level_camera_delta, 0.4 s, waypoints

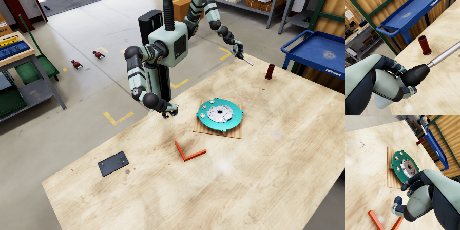R -66 788 747, 0 100 0, 80 0 60, 7, tips 14 25 91, 15 54 92, 6 36 62, -8 34 55. L 397 794 1309, 16 95 -27, -87 1 -49, 28, tips 13 -18 104, 18 -59 105, 4 -58 105, -10 -57 102. Base. Camera 983, -5 72 69, 100 7 0

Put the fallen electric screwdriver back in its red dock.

R500500500501501501500t500500500i500501500m500500499r500500500 L500498500501500500485t502470489i499517495m500508497r500503499 B500500393
